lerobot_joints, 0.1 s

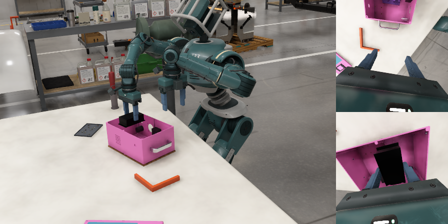R joints 115 -17 -127 51 -43 75 43, 509 106 166, 1 1 -100, 19 -98 0, 58. L joints 99 64 -72 101 -80 114 -46, 422 339 269, 0 0 -100, -100 -8 0, 77. Torso joints 305. Base. Camera 1170 1598 833, -46 -81 -38, -86 51 -5
{"right_j1.pos": 115.2, "right_j2.pos": -16.8, "right_j3.pos": -126.8, "right_j4.pos": 51.3, "right_j5.pos": -42.8, "right_j6.pos": 75.0, "right_j7.pos": 42.6, "right_grip.pos": 53, "left_j1.pos": 99.3, "left_j2.pos": 63.8, "left_j3.pos": -72.4, "left_j4.pos": 101.1, "left_j5.pos": -80.2, "left_j6.pos": 114.3, "left_j7.pos": -45.7, "left_grip.pos": 70, "t1.pos": 304.6, "forward.pos": 0.0, "left.pos": 0.0, "turn_left.pos": 0.0}

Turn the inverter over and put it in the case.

{"right_j1.pos": 112.1, "right_j2.pos": -16.2, "right_j3.pos": -124.8, "right_j4.pos": 51.4, "right_j5.pos": -47.1, "right_j6.pos": 74.9, "right_j7.pos": 44.0, "right_grip.pos": 44, "left_j1.pos": 99.6, "left_j2.pos": 63.8, "left_j3.pos": -72.3, "left_j4.pos": 101.0, "left_j5.pos": -80.1, "left_j6.pos": 114.6, "left_j7.pos": -45.7, "left_grip.pos": 70, "t1.pos": 301.6, "forward.pos": -0.2, "left.pos": 0.1, "turn_left.pos": 0.0}
